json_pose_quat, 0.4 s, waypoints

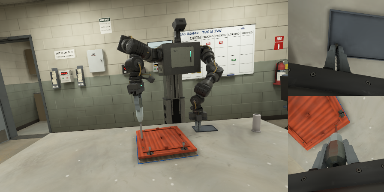R 597 -493 265, 1 1 -100, 89 -46 0, 34. L 456 -76 15, 0 0 -100, 35 94 0, 6. Base. Camera 1255 -586 428, -97 18 -16, 20 98 -9
{"right": {"position": [0.597, -0.493, 0.265], "rotation": [0.003, -0.854, -0.520, -0.006], "gripper": 0.034}, "left": {"position": [0.456, -0.076, 0.015], "rotation": [0.001, -0.179, -0.984, 0.002], "gripper": 0.006}, "base": [0.000, 0.000, 0.000]}

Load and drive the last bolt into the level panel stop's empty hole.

{"right": {"position": [0.597, -0.493, 0.267], "rotation": [0.001, -0.854, -0.520, -0.006], "gripper": 0.024}, "left": {"position": [0.456, -0.075, 0.015], "rotation": [0.000, -0.178, -0.984, 0.002], "gripper": 0.003}}
